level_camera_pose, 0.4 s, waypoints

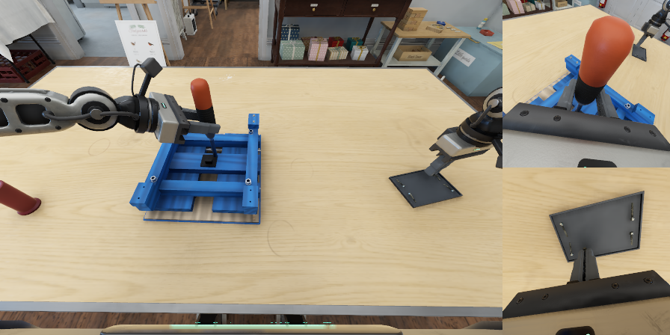R 491 419 318, 0 100 0, -97 0 -24, 2. L -95 291 359, 76 49 43, 50 0 -87, 36. Base. Head 0 52. Camera 451, 0 79 62, 100 0 0
R623605330500600500403500476002 L476573340576549543550500413036 B500500500 E500500

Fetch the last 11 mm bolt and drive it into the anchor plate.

R623605330500600500403500476000 L476574340576549543549500413026
